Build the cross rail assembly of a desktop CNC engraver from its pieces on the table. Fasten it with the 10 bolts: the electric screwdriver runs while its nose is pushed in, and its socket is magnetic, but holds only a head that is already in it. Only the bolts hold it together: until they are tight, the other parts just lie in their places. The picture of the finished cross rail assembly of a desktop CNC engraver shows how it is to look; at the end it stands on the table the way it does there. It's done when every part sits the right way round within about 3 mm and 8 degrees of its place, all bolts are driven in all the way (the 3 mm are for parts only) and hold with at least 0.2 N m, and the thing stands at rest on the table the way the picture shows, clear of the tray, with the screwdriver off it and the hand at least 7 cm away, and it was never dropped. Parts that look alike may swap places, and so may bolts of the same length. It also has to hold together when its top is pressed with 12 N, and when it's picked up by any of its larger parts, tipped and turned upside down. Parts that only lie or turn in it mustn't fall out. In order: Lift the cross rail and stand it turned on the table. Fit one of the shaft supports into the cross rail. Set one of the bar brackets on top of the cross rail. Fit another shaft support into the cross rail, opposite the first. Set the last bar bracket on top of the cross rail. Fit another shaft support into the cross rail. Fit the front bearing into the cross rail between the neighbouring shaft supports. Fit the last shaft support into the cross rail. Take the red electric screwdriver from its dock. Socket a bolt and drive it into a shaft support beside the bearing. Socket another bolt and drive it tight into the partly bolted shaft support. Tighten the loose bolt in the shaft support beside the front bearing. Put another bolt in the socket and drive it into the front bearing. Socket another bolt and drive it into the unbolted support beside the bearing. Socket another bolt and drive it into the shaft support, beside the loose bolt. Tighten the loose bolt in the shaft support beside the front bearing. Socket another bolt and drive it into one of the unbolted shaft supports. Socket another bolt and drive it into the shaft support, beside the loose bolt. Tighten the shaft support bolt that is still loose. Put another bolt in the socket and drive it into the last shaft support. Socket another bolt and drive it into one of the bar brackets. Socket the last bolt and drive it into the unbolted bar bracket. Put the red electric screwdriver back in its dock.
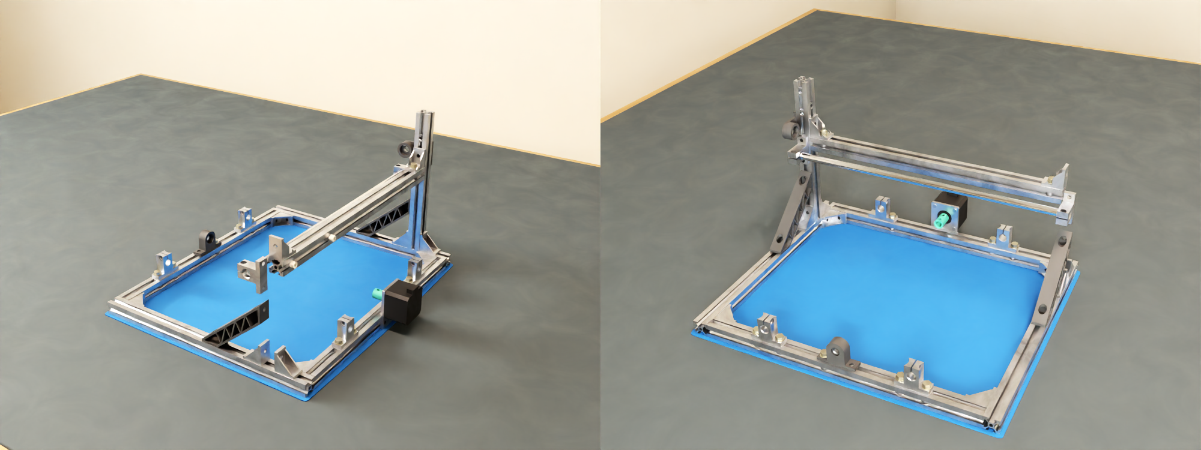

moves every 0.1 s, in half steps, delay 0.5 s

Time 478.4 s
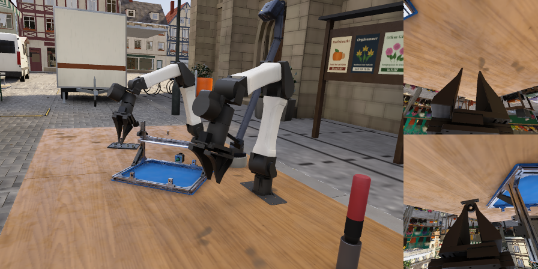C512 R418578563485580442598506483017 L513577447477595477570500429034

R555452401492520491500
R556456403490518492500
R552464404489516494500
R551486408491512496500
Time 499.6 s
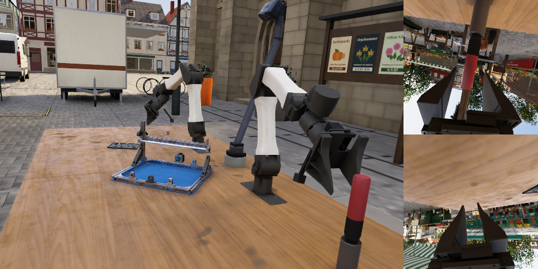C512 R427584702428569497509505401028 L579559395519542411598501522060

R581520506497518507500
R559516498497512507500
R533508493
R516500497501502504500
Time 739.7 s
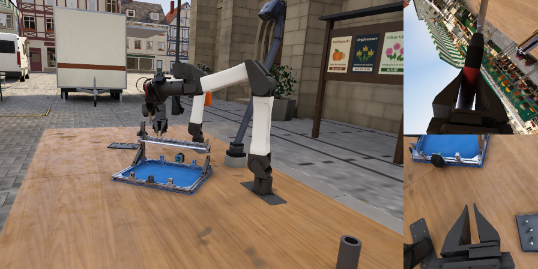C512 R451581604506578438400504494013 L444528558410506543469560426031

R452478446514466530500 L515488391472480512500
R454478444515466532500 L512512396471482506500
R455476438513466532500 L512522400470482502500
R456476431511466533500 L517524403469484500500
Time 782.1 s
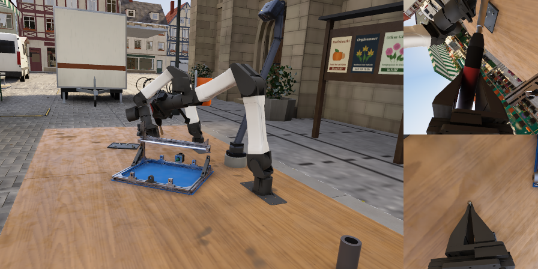C512 R452596623524589460474467409002 L450551581419524553474567430031

R511492482492540481500
R509492482492542481500
R507490482492540481500
R505490485492540481500
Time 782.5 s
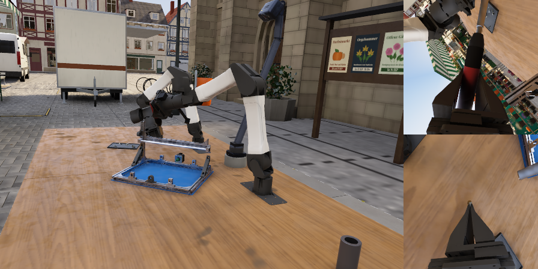C512 R456595620524584452450468420002 L450551581419524553474567430031

R503490485492540481500
R503490487492540479500
R501488485492538479500
R501488485492538479500
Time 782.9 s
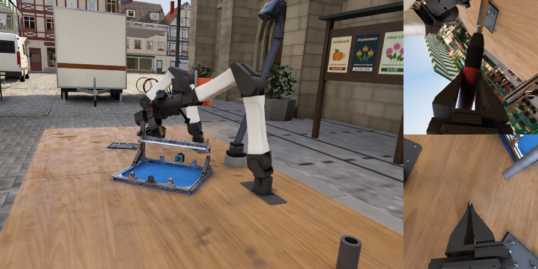C512 R458594617522579443429472435002 L450551581419524553474567430031

R500490488492538479500
R500490490490538480500
R498490490489538478500
R498490488489538478500
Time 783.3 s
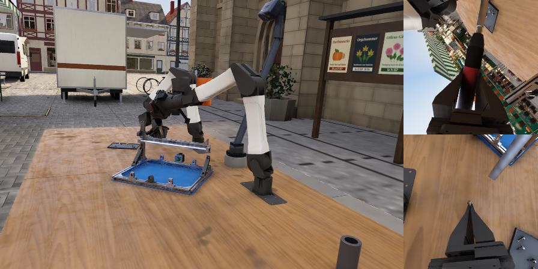C512 R459592615518574435414480453002 L450551581419524553474567430031

R496490489489538478500
R494490491489536478500
R492490491489536478500
R492490491490534480500
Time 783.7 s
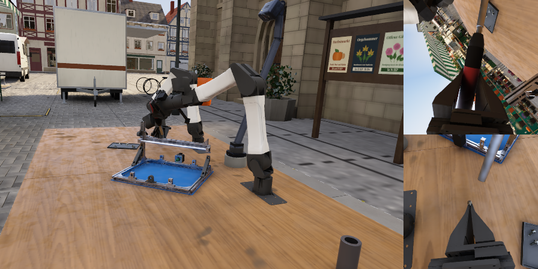C512 R459591613514568428404491474002 L450551581419524553474567430031

R495484485490528482500
R498480480491520484500
R498478482
R501480484497506495500
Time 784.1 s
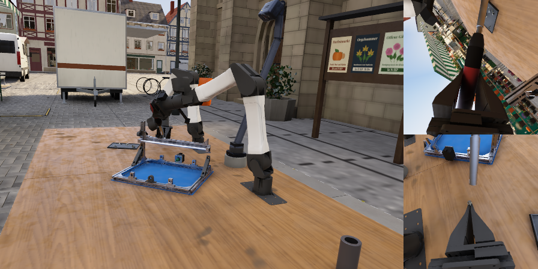C512 R459589612508562422400505494002 L450551581419524553474567430031

R502484487
hold
R503494493
hold
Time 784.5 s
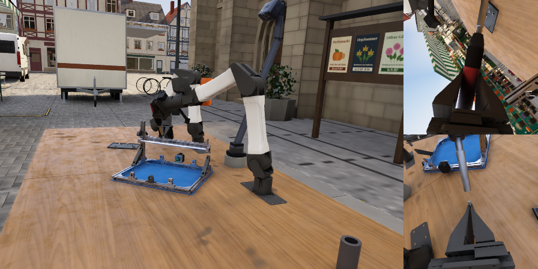C512 R458586609504558419401515506002 L450551581419524553474567430031

hold
hold
hold
hold
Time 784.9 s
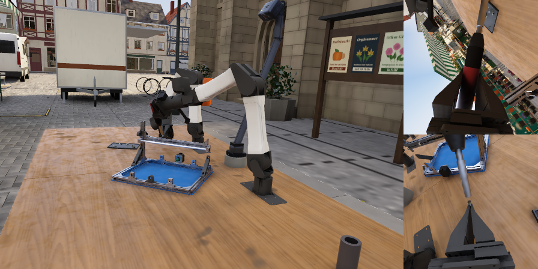C512 R458585608503558419401515507002 L450551581419524553474567430031

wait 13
R501494496
R497490495498502500500
R494486493498502502500 L490418510
R494484493
R494484493 L490420510
R494482493 L492424512516500519500
R494482493498502500500 L493426514516502517500
R498486492496502501500 L495428515518504517500
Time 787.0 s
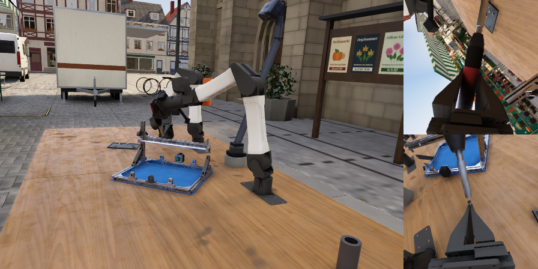C512 R458585608503558419401515507002 L450551581419524553474567430031

R500490490 L498428519
R502492487 L500424522520506516500
R502494487494500499500 L500424522520506516500
R502492489 L503428524
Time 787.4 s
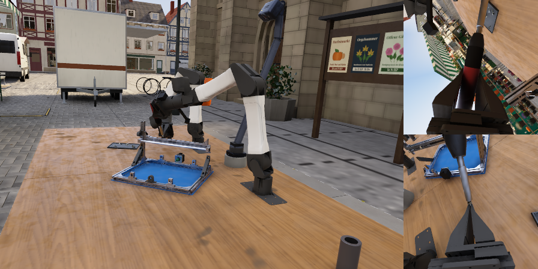C512 R458583607503558418401515507002 L450551582419524553474567430031

R502490489493502497500 L503432526519508514500
R502488489499500496500 L503438526519508513500
R500484492504500497500 L506442527517508513500
R498484492508498500500 L506442527
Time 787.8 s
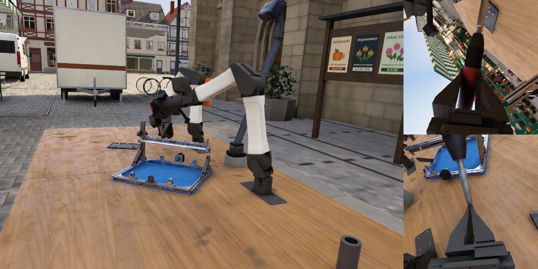C512 R457583606502558419401514507002 L450551582419524554473567430031

R497482495511498502500
R497482495512498500500
R497482495512500500500
R497482495510500500500
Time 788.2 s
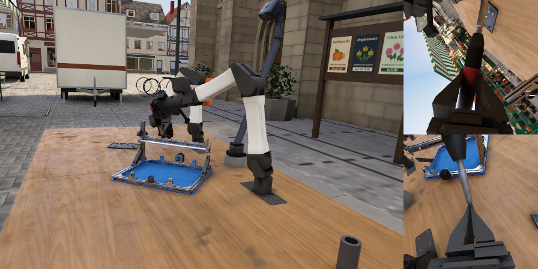C512 R457583606503560420402516508002 L450551582419524554474566430031

R497482495510500500500
hold
R496484493
R496484493
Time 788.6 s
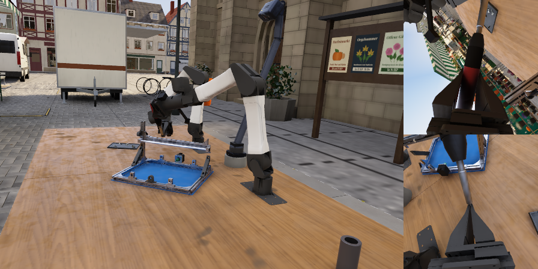C512 R457582606504568426401514507002 L450551582419524554474566430031

hold
hold
hold
hold
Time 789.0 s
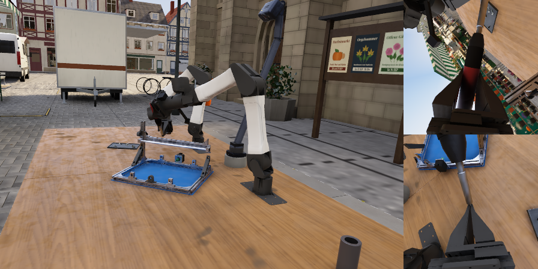C512 R457582606505572431401514508002 L450551582419524554474566430031

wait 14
L506444527
R496480489490502502500 L511462526514510507500
R493474485486504501500 L518484527507510503500
R490462480478506502500 L533516530501516494500
R489450474472508504500 L548546537495520485500
R487438468466510503500 L562572543491524475500
R485430466460510504500 L572594545488528470500
R485434468462510506500 L570592545
R486440470466510505500 L564578542489524476500
R487452476474508503500 L548550537494520483500
R490466482480506504500 L533520530500516492500
R493478487486504503500 L521490524506512501500
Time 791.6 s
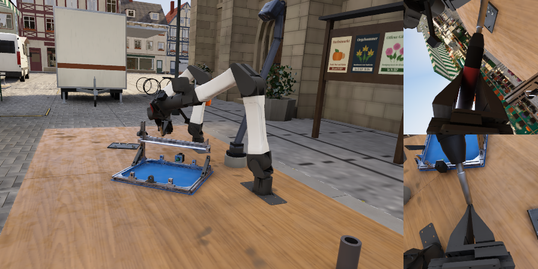C512 R457581605505571430401515508002 L451552582420525554473566430031

R496486491492502502500 L510464518512508508500
R496488493494502501500 L507456517512506510500
R498488492 L507456517
hold
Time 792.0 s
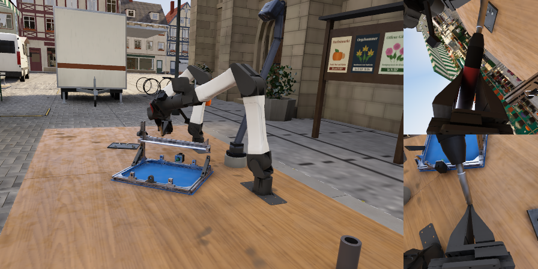C512 R457582606505571430401515508002 L451551582419525553474566430031

L508456519
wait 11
R498488492494502501514 L508454519513506512500
R499494494496500501511 L503440514515504515500
R498498498500500500500 L493426507518500519500
R498500500 L491420508518500521500
L494420509
L494420509
hold
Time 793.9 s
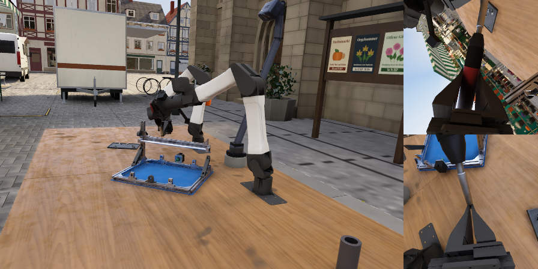C512 R457582606505572431401514508016 L451552582419525553474566430031

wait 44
L493416507
L492408502519500523500
R498500498 L492400500
L493394493
L489384484
L485372475517498525500
R496500501500500502500 L481360465518496529500
R492500502503500504500 L477352458519494533500
R487498505506500507500 L475346446517492535500
R480498512511500512500 L474338434516488540500
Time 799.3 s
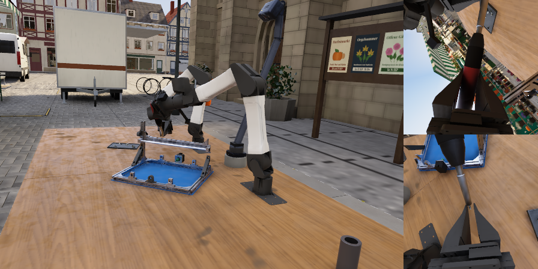C512 R457582606505572431401514508013 L450551580419525553475566429031

R471498516514496520500 L476330421515486542500
R460498512515490525500 L478322411515484542500
R445496503514486530500 L484316401513482544500
R435490491511480534500 L492314398511482545500
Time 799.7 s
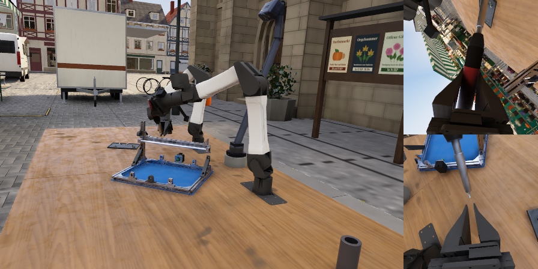C512 R457582606504572431401514508013 L448545573417523550475565429031

R429486480507478535500 L501316396510482547500
R427484472506476538500 L511316394508480547500
R427484464504474538500 L521324392505480546500
R426484458504472538500 L531340390502480542500
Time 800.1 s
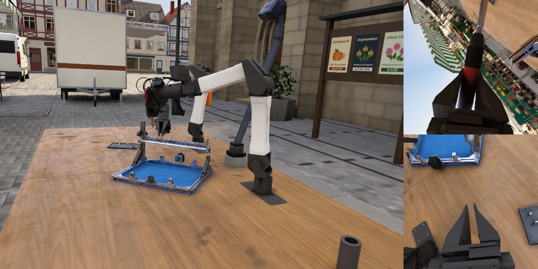C512 R452582607499577436400504506013 L444533560411515543475562426031

R427484452501470536500 L542360387498478539500
R429482443501470536500 L553378389495478536500
R435482432499470535500 L568398390492478532500
R439484422497470533500 L578420392489478527500
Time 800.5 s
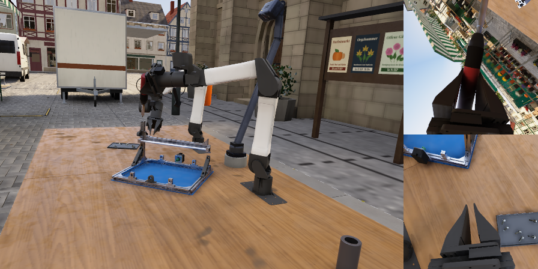C512 R441580604491578438402484494013 L442519543406506532477558422031

R444486415495468534500 L586440399486478521500
R449486410492468532500 L590458412483480518500
R456484403490466533500 L596472428481482516500
R463484397490466531500 L598486441480486514500
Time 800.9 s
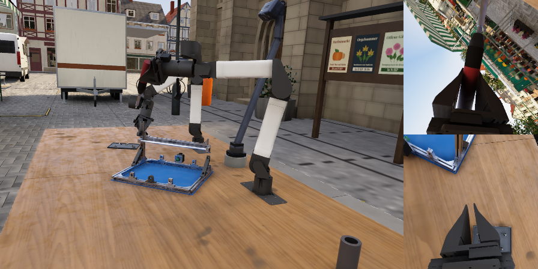C512 R429577595485576436409464478013 L447508524402499520482551416031

R471486389488466529500 L596496450478488513500
R482490383488466529500 L593508455476490511500
R491496377485464527500 L578522460473492506500
R500498378485464527500 L549540468473494499500
